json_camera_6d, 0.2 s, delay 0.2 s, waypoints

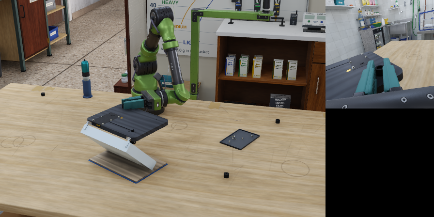R -136 -17 1677, -94 15 -31, -35 -37 86, 17. Camera 840, -1 -92 -40
{"arm": {"position": [-0.136, -0.017, 1.677], "rotation": [-0.009, -0.916, -0.401, -0.346, -0.373, 0.861], "gripper": 0.017}}

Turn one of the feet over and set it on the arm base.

{"arm": {"position": [-0.135, -0.016, 1.677], "rotation": [-0.020, -0.915, -0.402, -0.347, -0.371, 0.861], "gripper": 0.026}}
